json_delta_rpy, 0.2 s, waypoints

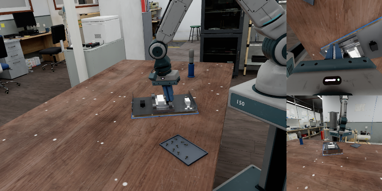R 340 -292 102, -18 5 -98, 51 -85 -14, 6. Base. Camera 864 394 497, -45 -80 -40, -85 52 -7

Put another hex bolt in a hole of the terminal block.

{"arm": {"position": {"x": -22.6, "y": -23.4, "z": -0.3}, "rotation": {"roll": 1.0, "pitch": -7.0, "yaw": 6.4}, "grip": 0.05}}
